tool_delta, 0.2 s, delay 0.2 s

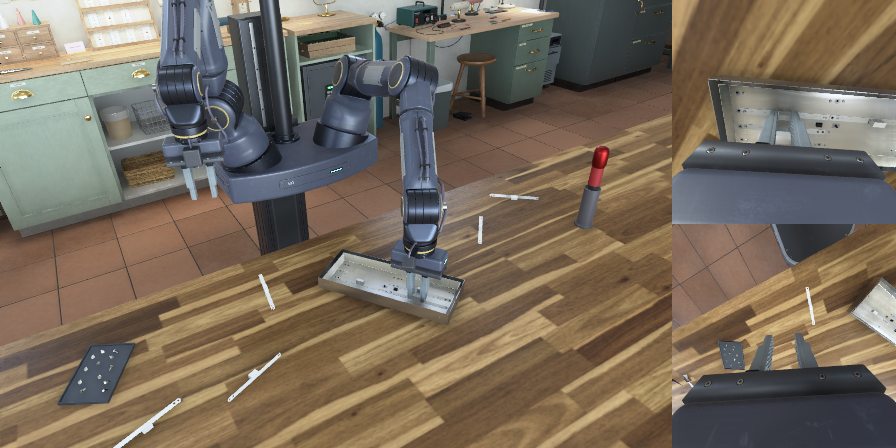R -302 469 900, 0 100 0, 99 0 15, 31. L 141 717 837, -1 100 0, -89 0 46, 17. Base. Camera 742, -3 53 85, 100 6 0

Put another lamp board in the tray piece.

L499501502500500500515
